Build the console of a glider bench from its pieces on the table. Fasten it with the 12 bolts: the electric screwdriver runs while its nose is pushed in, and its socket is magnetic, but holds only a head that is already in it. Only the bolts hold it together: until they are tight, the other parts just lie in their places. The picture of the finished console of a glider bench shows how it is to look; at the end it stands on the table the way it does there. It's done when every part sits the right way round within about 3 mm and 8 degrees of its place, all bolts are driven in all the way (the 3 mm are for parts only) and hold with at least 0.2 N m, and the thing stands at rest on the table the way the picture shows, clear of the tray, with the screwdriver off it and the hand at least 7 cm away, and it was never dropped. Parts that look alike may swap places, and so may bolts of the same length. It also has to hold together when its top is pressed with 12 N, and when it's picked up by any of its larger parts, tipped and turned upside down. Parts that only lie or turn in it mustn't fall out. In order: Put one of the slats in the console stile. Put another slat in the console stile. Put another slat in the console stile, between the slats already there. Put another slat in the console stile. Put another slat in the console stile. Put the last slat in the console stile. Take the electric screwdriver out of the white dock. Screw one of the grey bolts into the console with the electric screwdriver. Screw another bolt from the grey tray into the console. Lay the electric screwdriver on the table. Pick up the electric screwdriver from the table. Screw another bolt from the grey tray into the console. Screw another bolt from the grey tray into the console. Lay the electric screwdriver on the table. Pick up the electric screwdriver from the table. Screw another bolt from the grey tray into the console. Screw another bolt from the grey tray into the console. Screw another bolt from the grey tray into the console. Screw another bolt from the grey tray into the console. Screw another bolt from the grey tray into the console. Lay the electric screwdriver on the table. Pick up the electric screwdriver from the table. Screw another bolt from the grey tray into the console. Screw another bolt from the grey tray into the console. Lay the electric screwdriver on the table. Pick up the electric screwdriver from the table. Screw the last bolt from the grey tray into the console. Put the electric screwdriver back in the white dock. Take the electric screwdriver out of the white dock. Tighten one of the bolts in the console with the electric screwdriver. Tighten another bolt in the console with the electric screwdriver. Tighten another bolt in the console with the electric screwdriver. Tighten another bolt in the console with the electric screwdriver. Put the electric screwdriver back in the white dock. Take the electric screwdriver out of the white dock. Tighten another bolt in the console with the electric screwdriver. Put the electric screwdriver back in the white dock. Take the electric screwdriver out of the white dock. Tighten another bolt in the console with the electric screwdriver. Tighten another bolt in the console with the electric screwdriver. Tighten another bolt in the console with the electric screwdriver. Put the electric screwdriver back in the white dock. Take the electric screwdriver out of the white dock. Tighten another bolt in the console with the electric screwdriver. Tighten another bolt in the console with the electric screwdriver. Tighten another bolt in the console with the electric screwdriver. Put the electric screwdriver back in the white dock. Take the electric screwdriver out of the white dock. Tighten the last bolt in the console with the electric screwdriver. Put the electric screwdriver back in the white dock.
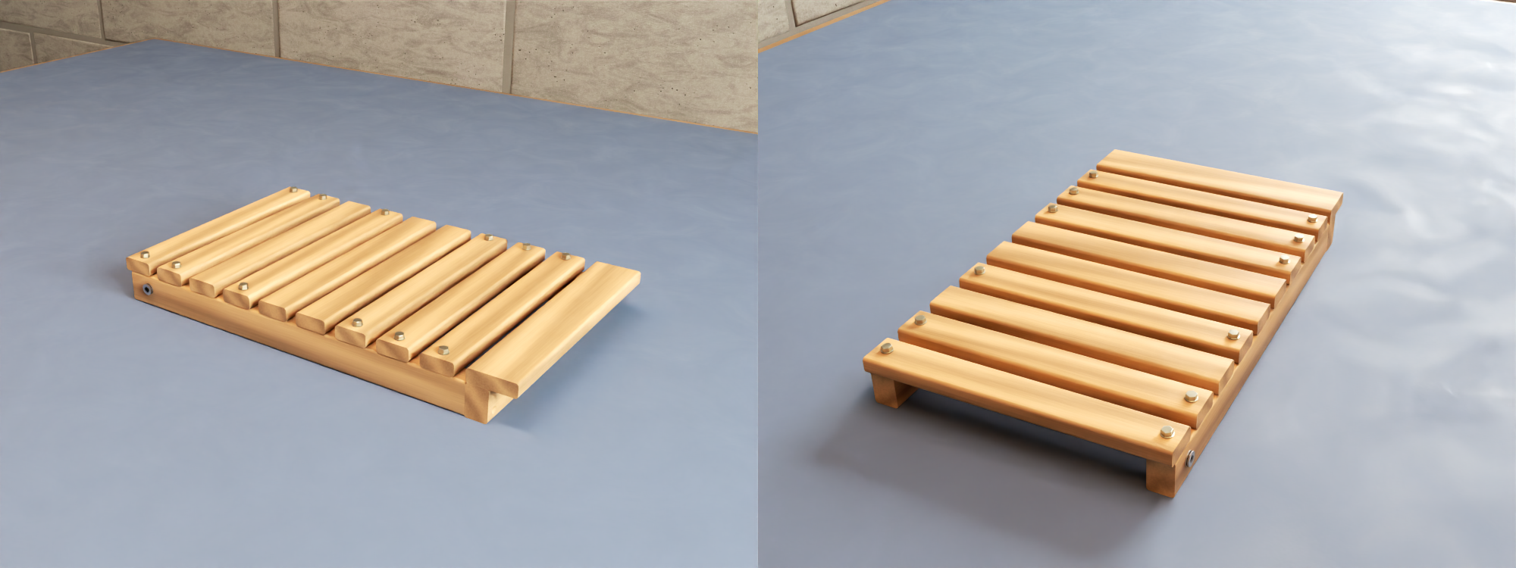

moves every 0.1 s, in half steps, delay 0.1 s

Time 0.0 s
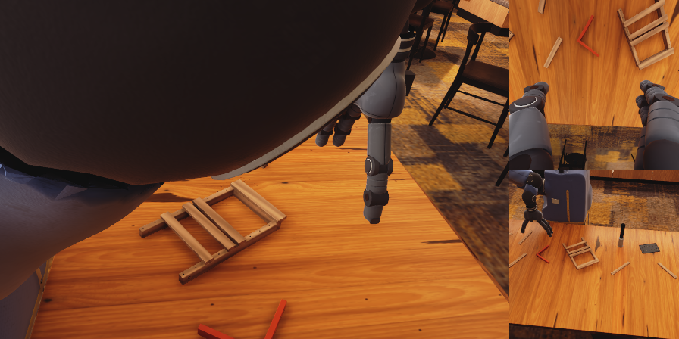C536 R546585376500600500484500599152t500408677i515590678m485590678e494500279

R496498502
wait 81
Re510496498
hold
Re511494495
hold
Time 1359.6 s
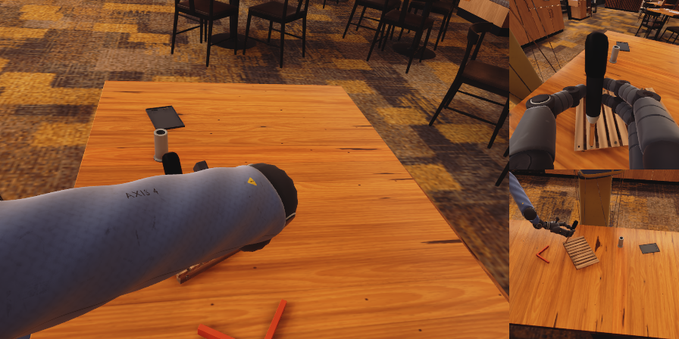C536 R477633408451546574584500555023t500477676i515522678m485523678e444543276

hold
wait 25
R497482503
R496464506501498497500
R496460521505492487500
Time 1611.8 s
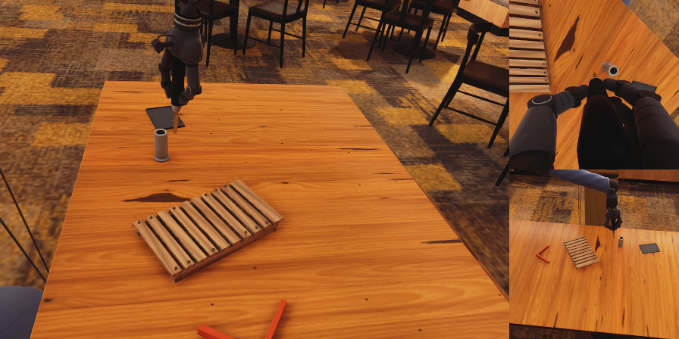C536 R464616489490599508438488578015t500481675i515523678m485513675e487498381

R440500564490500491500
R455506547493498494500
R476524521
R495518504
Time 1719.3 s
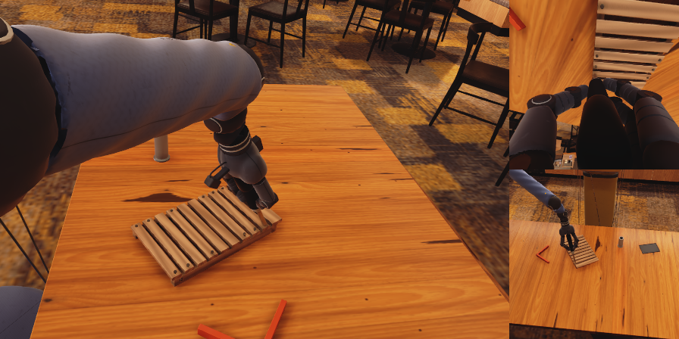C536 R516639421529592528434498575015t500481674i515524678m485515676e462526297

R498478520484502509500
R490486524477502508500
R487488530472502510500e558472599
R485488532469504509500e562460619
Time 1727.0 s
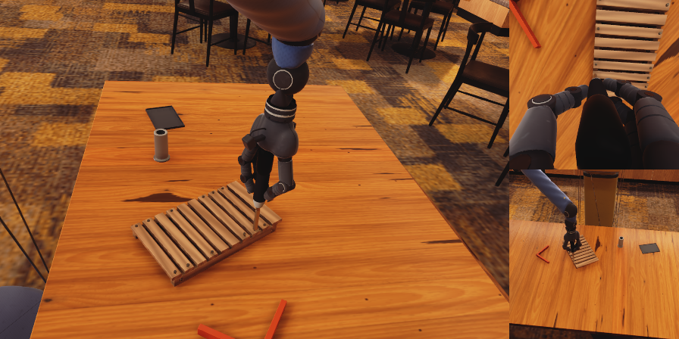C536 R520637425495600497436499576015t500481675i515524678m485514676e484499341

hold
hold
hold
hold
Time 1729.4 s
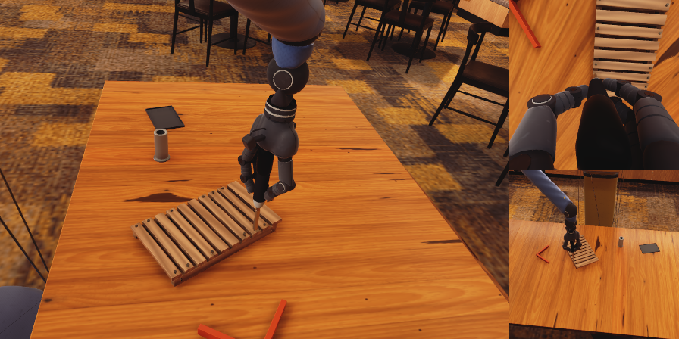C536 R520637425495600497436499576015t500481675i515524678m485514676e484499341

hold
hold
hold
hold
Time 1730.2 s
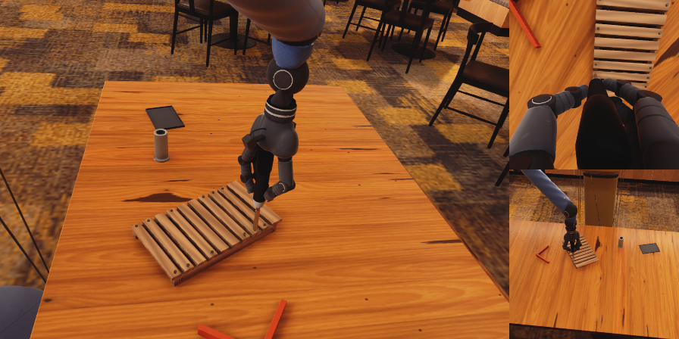C536 R520637425495600497436499576015t500481675i515524678m485514676e484499341

hold
hold
hold
hold
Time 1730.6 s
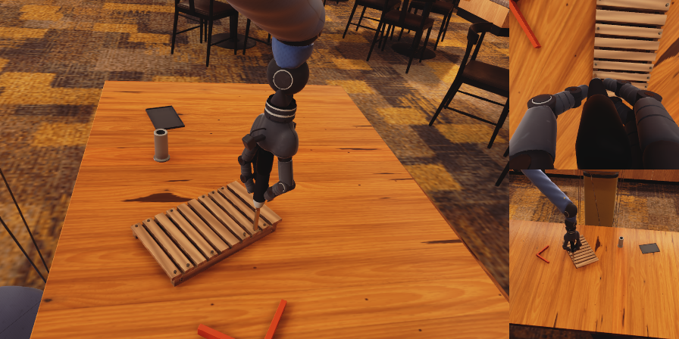C536 R520637425495600497436499576015t500481675i515524678m485514676e484499341

hold
hold
hold
hold
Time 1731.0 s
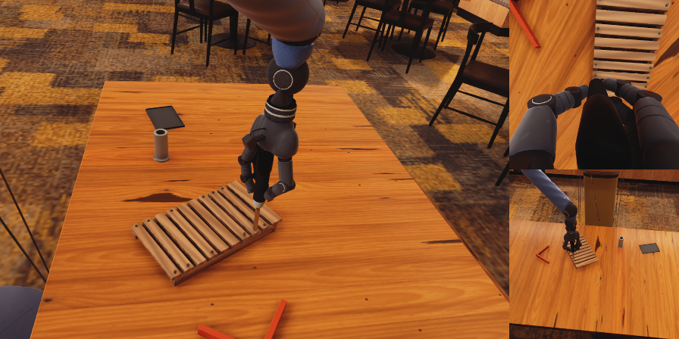C536 R520637425495600497436499576015t500481675i515524678m485514676e484499341

hold
hold
hold
hold
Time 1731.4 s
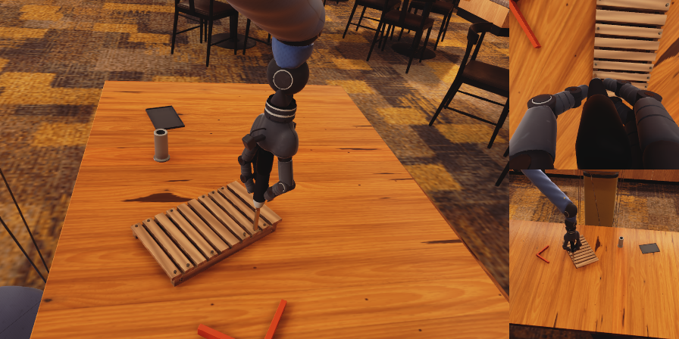C536 R520637425495600497436499576015t500481675i515524678m485514676e484499341

hold
hold
hold
hold
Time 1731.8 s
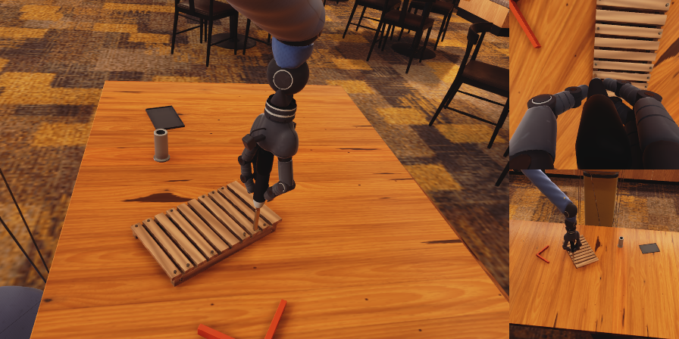C536 R520637425495600497436499576015t500481675i515524678m485514676e484499341

hold
hold
hold
hold
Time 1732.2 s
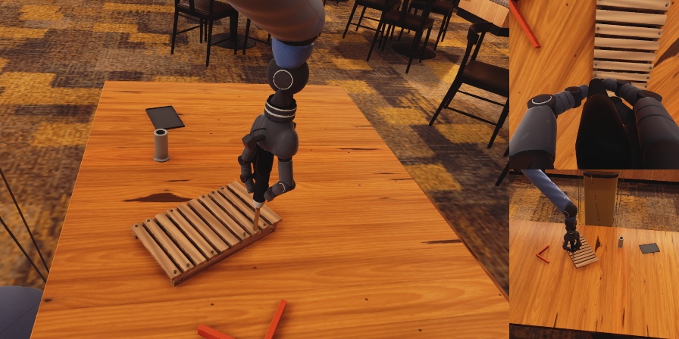C536 R520637425495600497436499576015t500481675i515524678m485514676e484499341

hold
hold
hold
hold
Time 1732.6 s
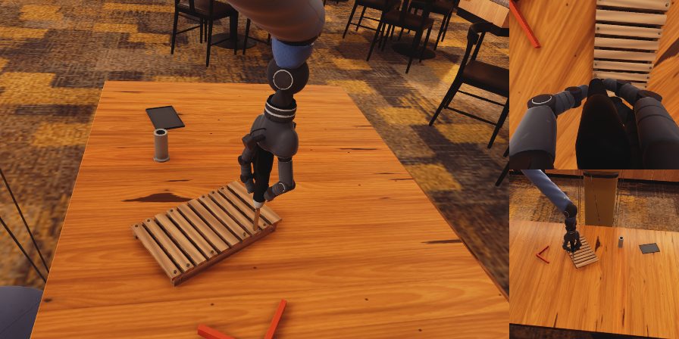C536 R520637425495600497436499576015t500481675i515524678m485514676e484499341

hold
hold
R496504502
R496510502
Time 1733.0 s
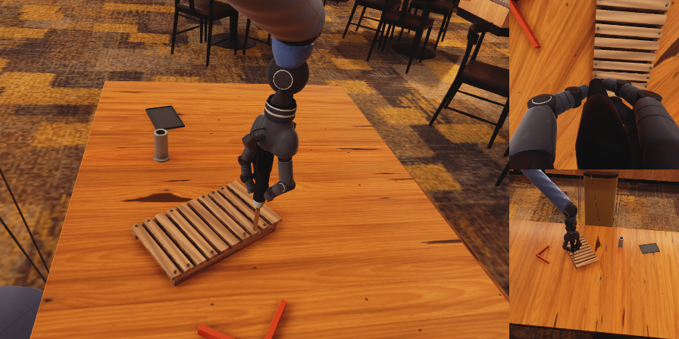C536 R520637425495600497436499576015t500481675i515524678m485514676e484499341

R498512501
R498514501
R496516500m500492497
R496520500i500482494m500491496
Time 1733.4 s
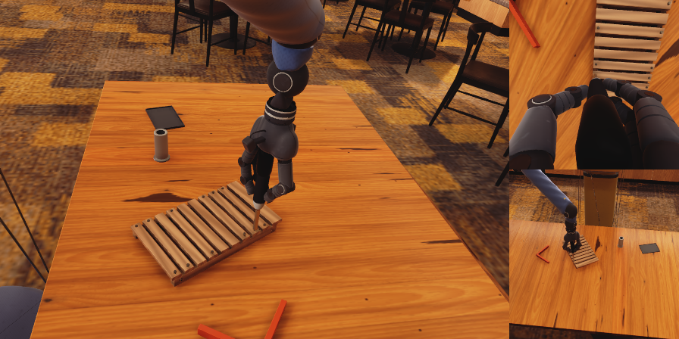C536 R520638425495600497436499577015t500482674i515523677m485514675e484500341

R496522500
R496522500
R496524500
hold
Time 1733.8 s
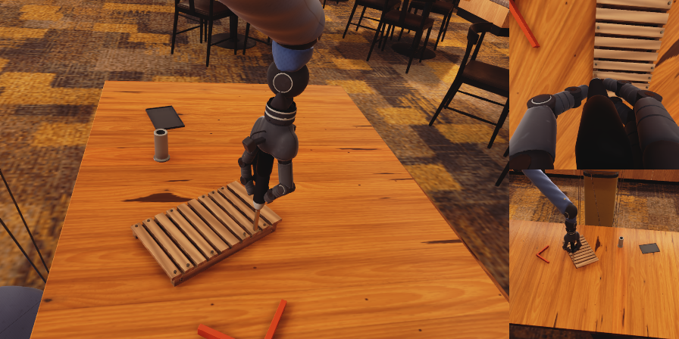C536 R521638425495600497436499577015t500482674i515524677m485514675e484501342

hold
hold
R493524499
Rm500491497
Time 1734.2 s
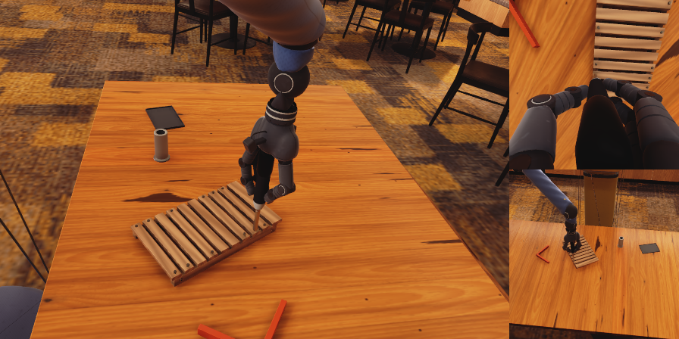C536 R521639425494600497436499577015t500482674i515524677m485514675e484501342

hold
hold
R496524500
hold
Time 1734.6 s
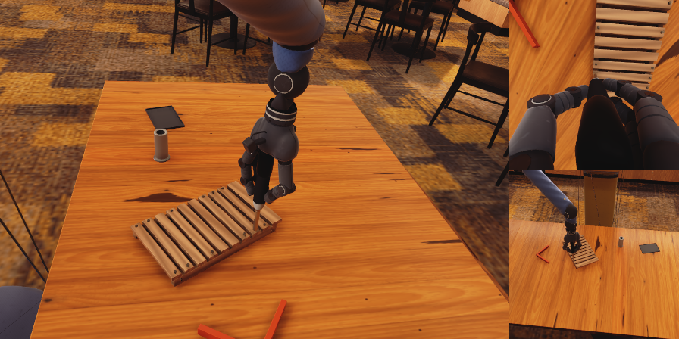C536 R521639425494600497436499577015t500482674i515524677m485514675e484501342

hold
R493524499
hold
hold
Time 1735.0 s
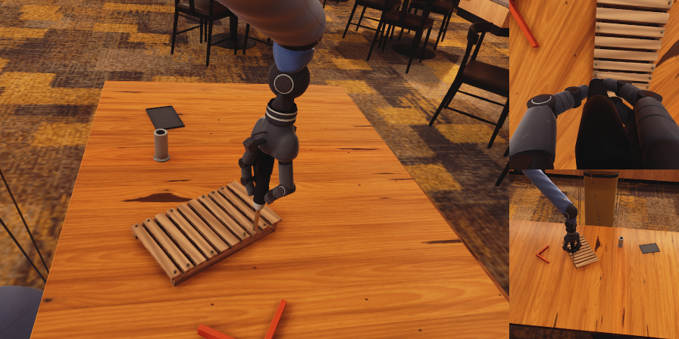C536 R521639425494600497436499576015t500482674i515524677m485514675e484501342

R494524501
hold
hold
R495524498
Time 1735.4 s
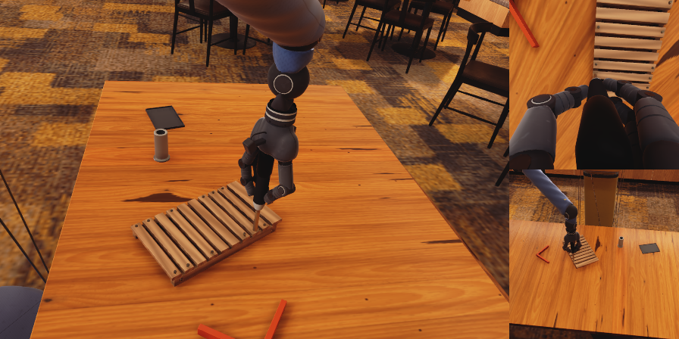C536 R521639425494600497436499576015t500482674i515524677m485514675e484501342

hold
R493524499
hold
R494524501
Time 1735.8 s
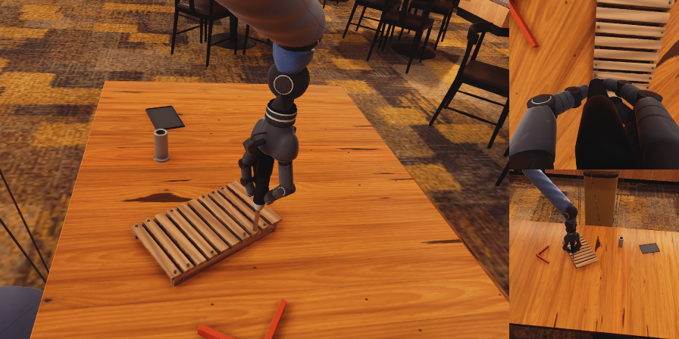C536 R521639425494600497436499576015t500482674i515524677m485514675e484501342

hold
R496526500
hold
hold
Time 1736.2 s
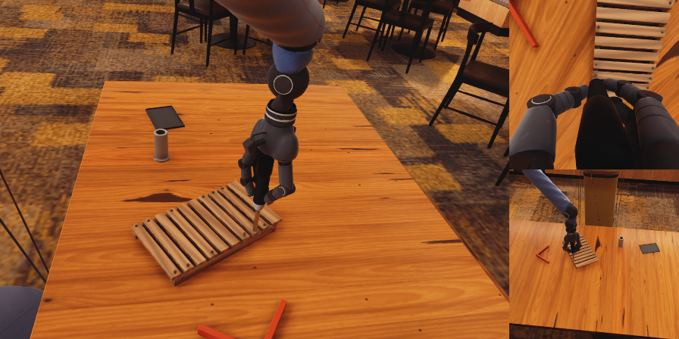C536 R521639425494600497435499576015t500482674i515524677m485514675e484501342

R493524499
hold
hold
hold
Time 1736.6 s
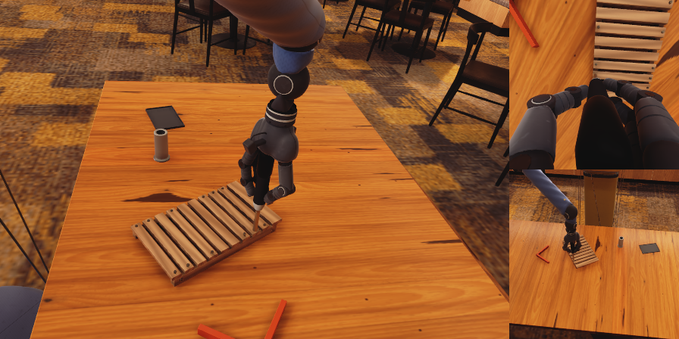C536 R521639425494600497436499576015t500482674i515524677m485514675e484501342

Re454694448
hold
hold
hold
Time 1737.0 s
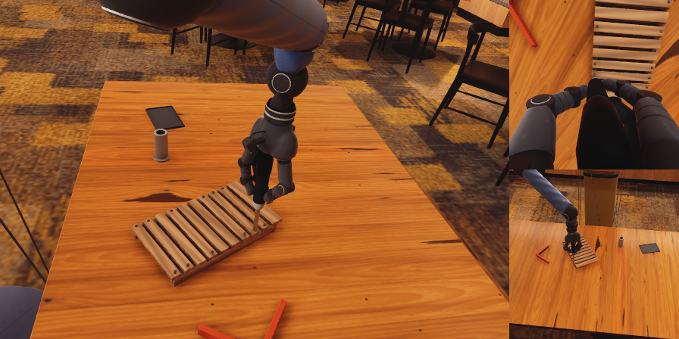C536 R520639426494600496435499576015t500481674i515523677m485513675e482516339

hold
hold
hold
hold
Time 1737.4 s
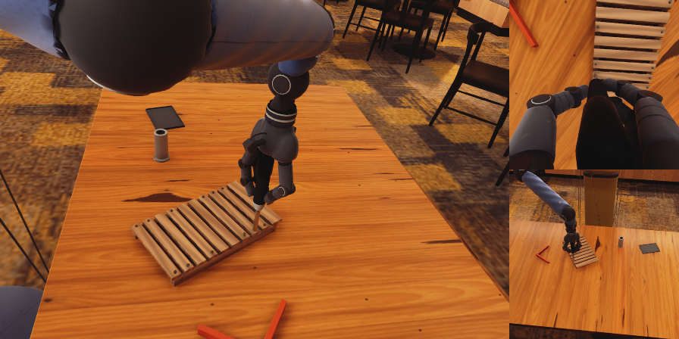C536 R521639425494600497436498576015t500482674i515524677m485514675e479524336

hold
hold
hold
hold
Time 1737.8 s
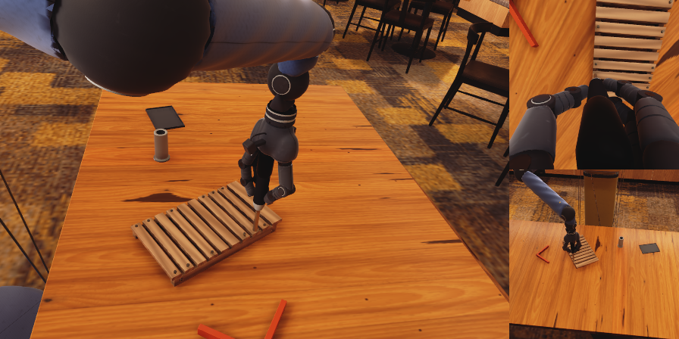C536 R521639425494600498436498576015t500482674i515524677m485514675e479524335

hold
hold
hold
hold
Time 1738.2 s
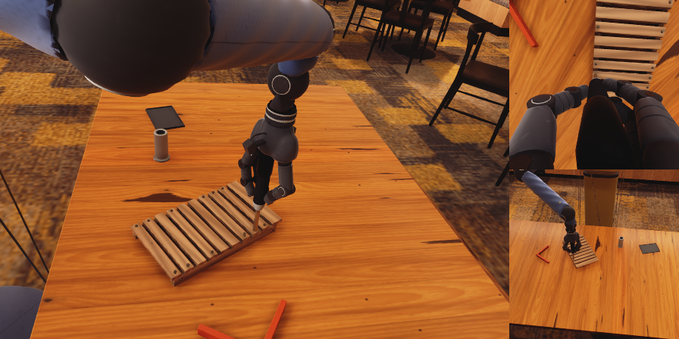C536 R521639425494600498436498576015t500482674i515524677m485514675e479524335

hold
hold
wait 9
R496520500
R496506500e503484503
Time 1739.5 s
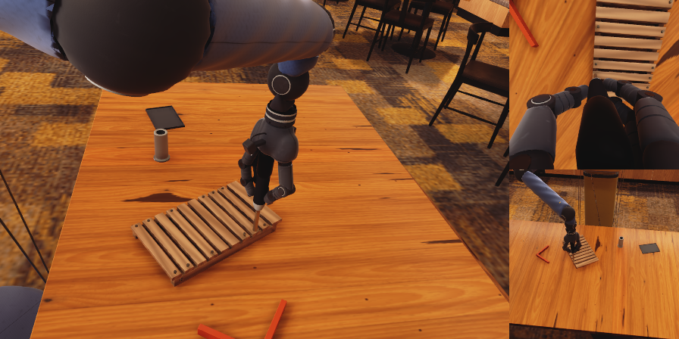C536 R521639425494600498436498577015t500482674i515524677m485514675e479524335

R491494495502500495500e505460487
R479494485511500485500e488468436
R468496477520498474500i500481494
R461500471524500470500
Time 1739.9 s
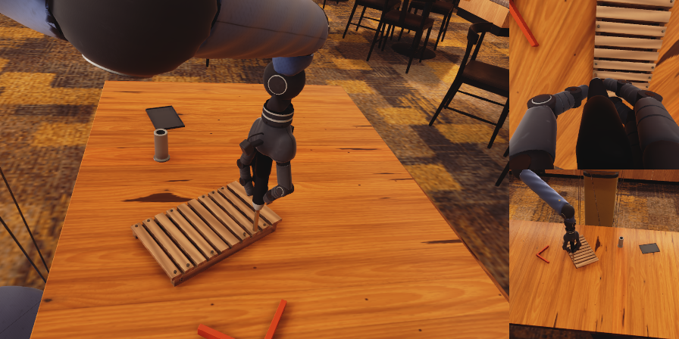C536 R519638424499600501436498577015t500482674i515524678m485514675e479518329

R461504471526500469500
R463510474526500469500
R466510477523500473500e433524398
R476504484516500480500
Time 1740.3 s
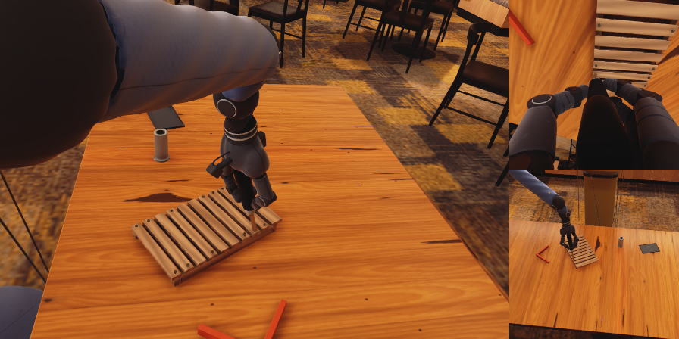C536 R512639418524595522435499576015t500482674i515524678m485514675e463523298

R488496492509500490500
R500482504500500500500
R504470514494500507500
R490466524
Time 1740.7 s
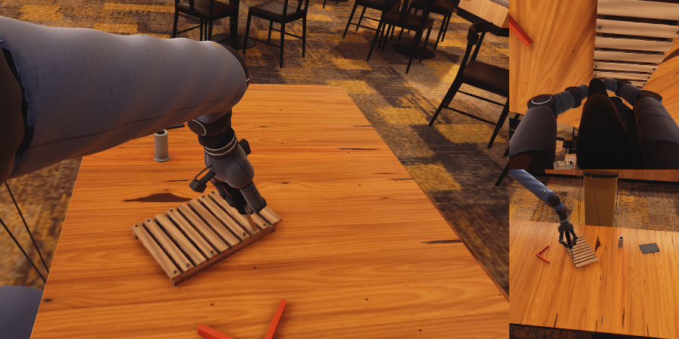C536 R510639416529592526435499576015t500481674i515524678m485514675e460523294

R471462534
R453450548
R442442564498500501500e531482543
R438446574497500503500
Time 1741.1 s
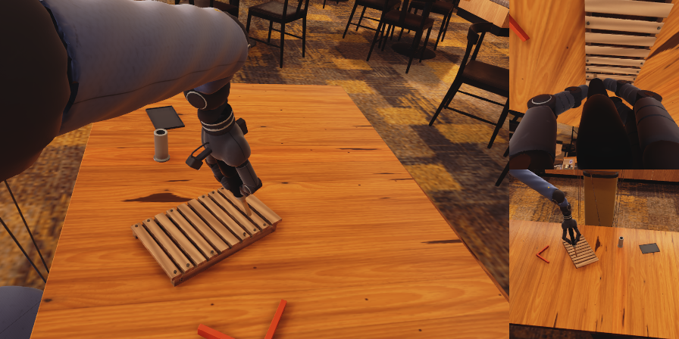C536 R504629425527593524435499576015t500481674i515524678m485514675e466519302

R439452580495500504500
R438460585494500507500e550474592
R439468587493500509500e552464608
R440478589489500511500
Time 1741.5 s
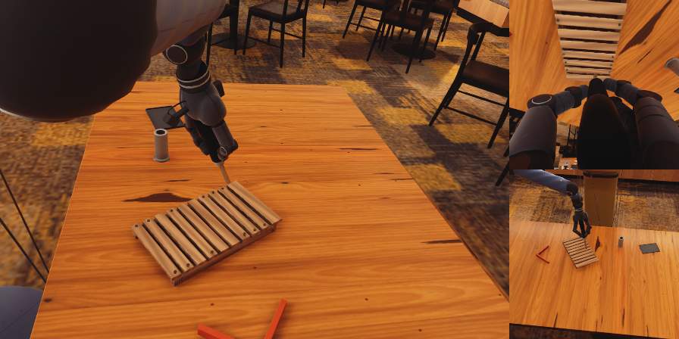C536 R490620442524595522435499576015t500481674i515524678m485514675e477514322

R441484592488500512500e544474629
R440488595488500514500e542452639
R440490595488500514500e536430646
R441492590488500514500e525442641
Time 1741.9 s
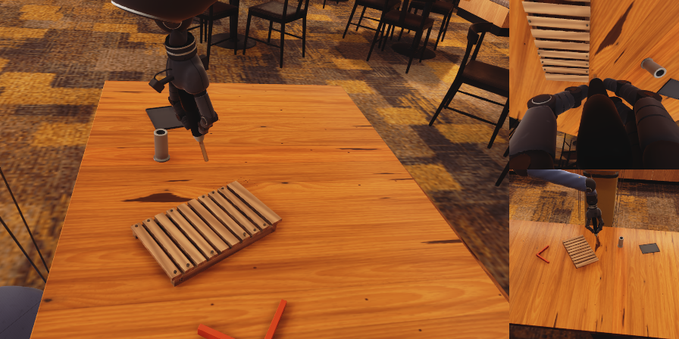C536 R478618462515598514435499576015t500481674i515524678m485514675e486504353

R443488592488500514500e514442640
R443492590488500514500e504456637
R444488593490500513500
R441498590488500514500e489478628
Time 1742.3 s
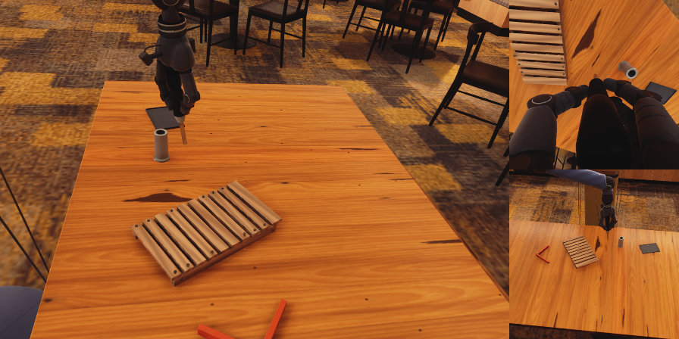C536 R467617479507600507436499576015t500481674i515524678m485514675e488495376

R447494590490500513500e483464629
R451498584491498510500
R457506568493500509500e478486592
R474522535496500506500e485484561
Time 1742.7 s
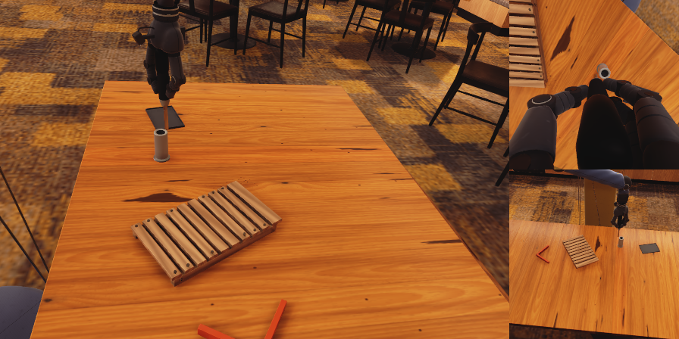C536 R455617498498600499435499576015t500481674i515524678m485514675e484491403

R494520511
R499514498
hold
hold
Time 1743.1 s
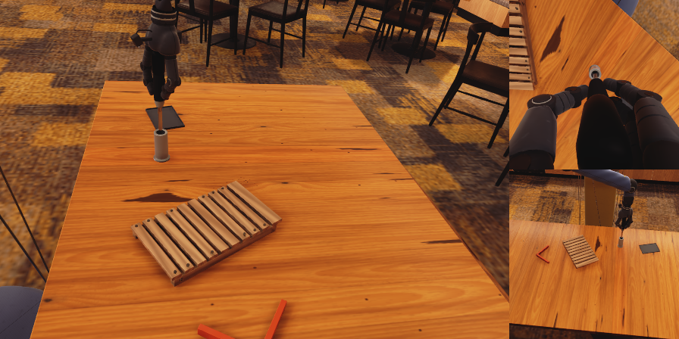C536 R452622503495600497435499576015t500481674i515524678m485514675e482490412

hold
hold
hold
hold
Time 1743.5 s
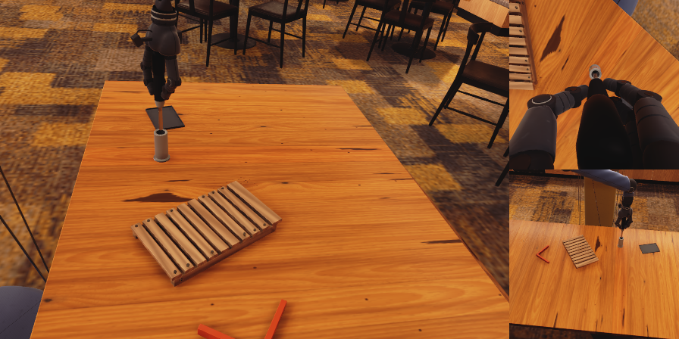C536 R452622503495600497435499576015t500481674i515524678m485514675e482490411

hold
hold
hold
hold
Rm500492497
hold
Ri500481493
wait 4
R496498502
R496508502
R496522502
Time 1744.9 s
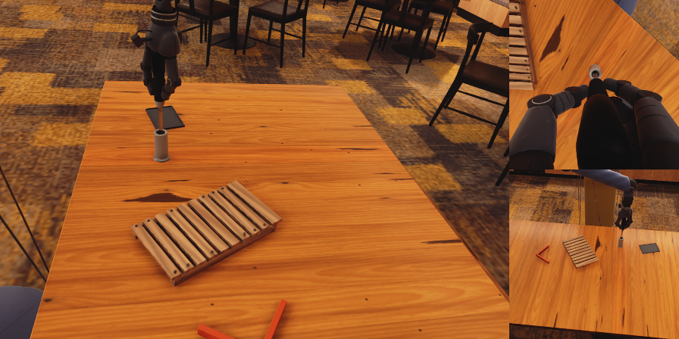C536 R452622503495600497435499576015t500481674i515524678m485514675e482490411

R496538502
R496548502
R496554502500500500500
R497556503
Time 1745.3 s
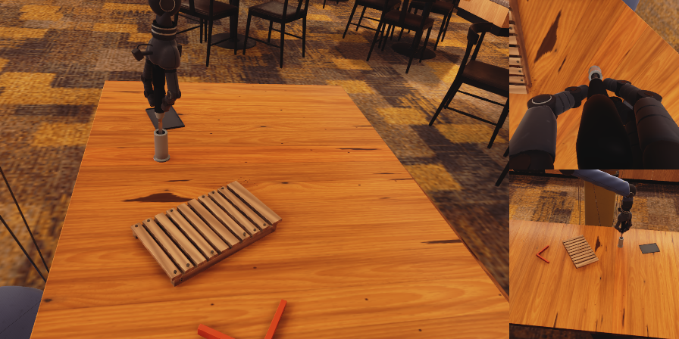C536 R452632503495600497435499576015t500481674i515524678m485514675e481496413

R498546501e494532507
R498532501
R498520501
R498518501t500515494i500483494m500493497
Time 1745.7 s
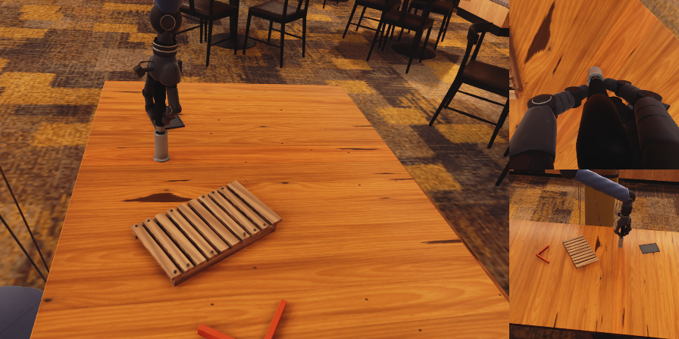C536 R452642503495600497435499576015t500481674i515524678m485514675e480504414

R498508501t500506498i500493498m500497499
Rt500499500i500501500m500501500
Rt500498500i500502500m500502500
Rt500497500i500503500m500503500
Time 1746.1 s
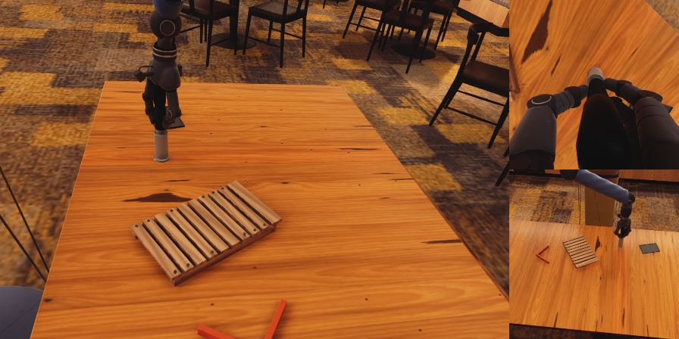C536 R452644503495600497435499576019t500479675i515526678m485515676e480505414

Rt500497500i500503500m500504500
Rt500494500i500504499m500510501
Rt500494501i500502500m500510502
Rt500495501i500501500m500508502
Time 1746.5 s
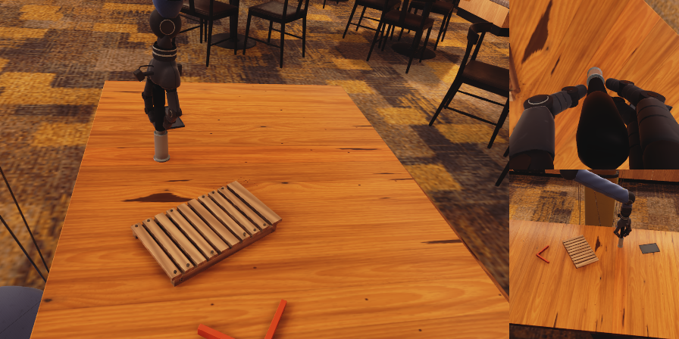C536 R452644503495600497435499576030t500474675i515529678m485523676e480505414

Rt500497501i500499500m500505501
Rt500496501i500501500m500505501
Rt500488501i500510500m500512501
Rt500482500i500516500m500518500
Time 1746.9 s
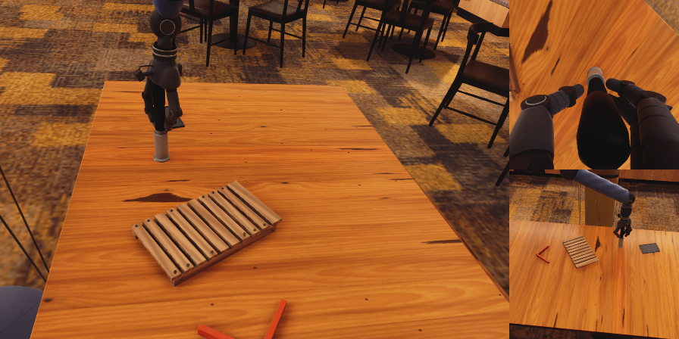C536 R452644503495600497435499576037t500470676i515530678m485529678e480505414

Rt500485500m500515500
hold
hold
hold
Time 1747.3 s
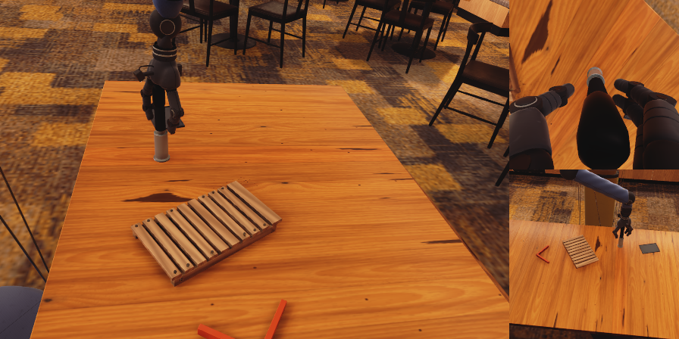C536 R452644503495600497435499576070t500453677i515545678m485545678e480505414

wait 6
R498496501
R494488501501500497500
R489480500504500494500
R489476500505500491500
R491478499504500494500
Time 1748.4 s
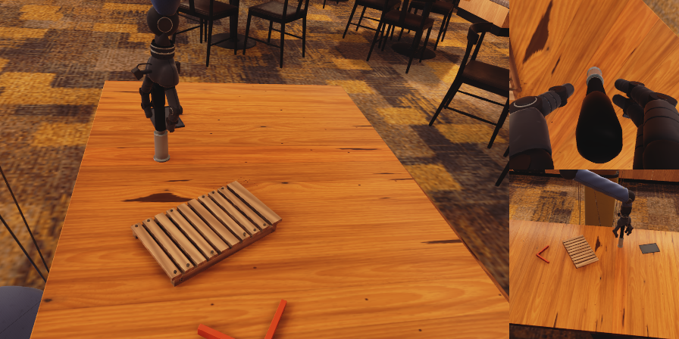C536 R451641503498600499435499576070t500453677i515545678m485545678e481503413

R494488501
hold
R498498501
R498498501
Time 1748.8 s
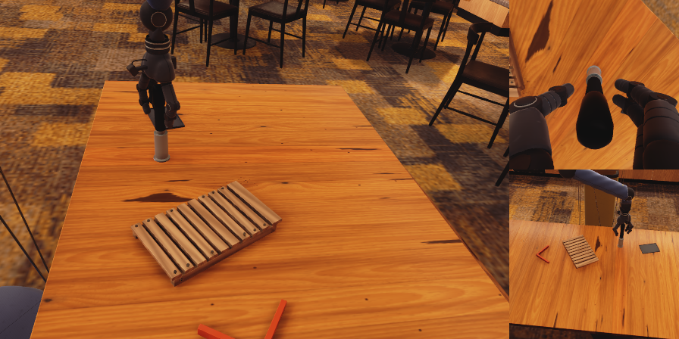C536 R450639503499600500435499576070t500453677i515545678m485545678e481502413

hold
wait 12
R498500501499500498500t500504500i500496500m500496500
R500510500t500510500i500495500m500490500e499502507
R500518500501500497500t500512500i500491500m500488500
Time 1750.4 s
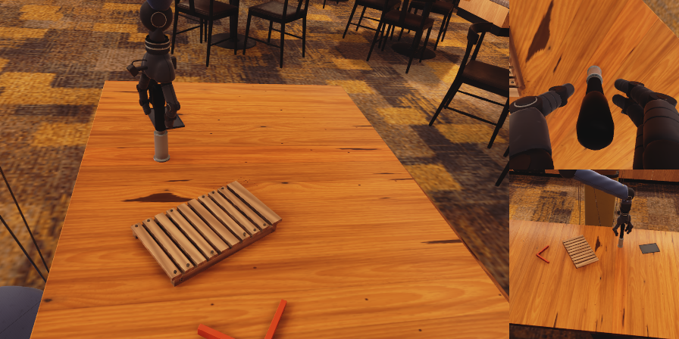C536 R450640502500600500435500576063t500457677i515542678m485542678e481502413

R500520500501500497500t500512500i500488500m500488500
R501518502t500503500i500497500m500498500
R499518503499500498500t500510497i500492498m500492498
R498514501t500514496i500489497m500489497
